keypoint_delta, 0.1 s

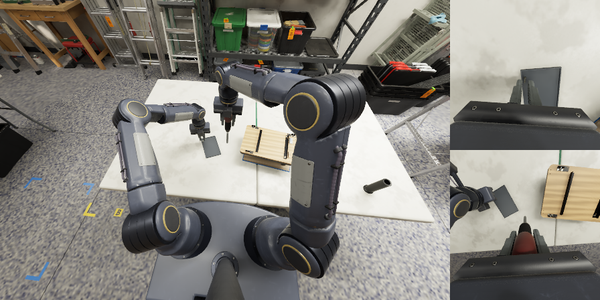R 13 502 451, 0 100 0, 99 0 -10, 35. L -141 757 550, 0 100 0, 99 0 12, 12. Base. Camera 798, 0 85 52, 100 0 0

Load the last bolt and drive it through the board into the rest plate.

R500499500534500496466500504 L500504499 B500500500
